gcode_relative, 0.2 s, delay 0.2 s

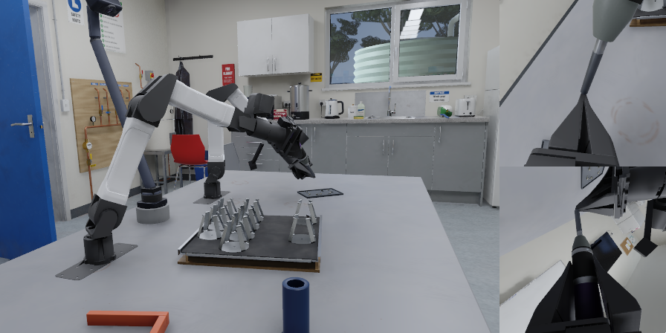R 411 193 189, 62 73 -30, -59 68 43, 33. L 444 292 102, 71 -42 -56, -70 -41 -58, 0. Camera 672 -941 344, -34 93 -16, 94 34 -3

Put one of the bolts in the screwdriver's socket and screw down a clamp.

T1 G91 G1 X0.0 Y0.0 Z0.0 A0.0 B0.0 C0.0 S22.9
T2 G91 G1 X-0.2 Y-0.4 Z0.3 A-0.1 B0.0 C-0.1 S16.2
